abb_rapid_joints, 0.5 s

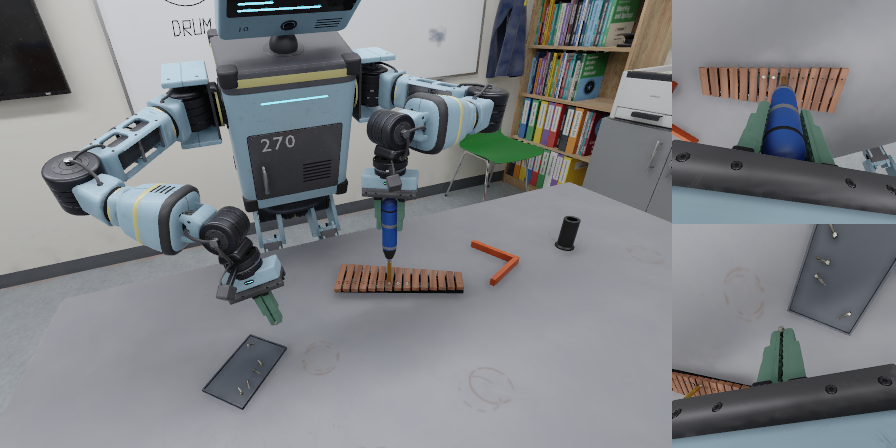R joints 96 45 -95 103 74 -59 -104, 501 -166 79, 16 26 -95, -22 -93 -29, 2. L joints 104 33 -84 111 84 -93 42, 440 119 195, 0 0 -100, -57 -82 0, 33. Torso joints 449. Base. Camera 1058 -186 585, -84 25 -49, 32 95 -7
T_ROB_R: MoveAbsJ [95.8,44.8,-94.9,103.4,73.9,-59.4,-104.5], vmax, fine, tool0;
T_ROB_R: g_MoveTo 1.8;
T_ROB_L: MoveAbsJ [103.7,33.4,-84.5,110.8,84.3,-93.4,42.1], vmax, fine, tool0;
T_ROB_L: g_MoveTo 33.5;
Set_torso [448.7];
Set_base [0.0,0.0,0.0];

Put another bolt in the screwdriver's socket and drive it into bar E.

T_ROB_R: MoveAbsJ [91.3,41.1,-98.2,116.7,49.2,-45.1,-115.7], vmax, fine, tool0;
T_ROB_R: g_MoveTo 0.5;
T_ROB_L: MoveAbsJ [103.7,33.7,-84.4,110.6,84.3,-93.4,41.6], vmax, fine, tool0;
T_ROB_L: g_MoveTo 19.8;
Set_base [-0.1,0.0,0.0];
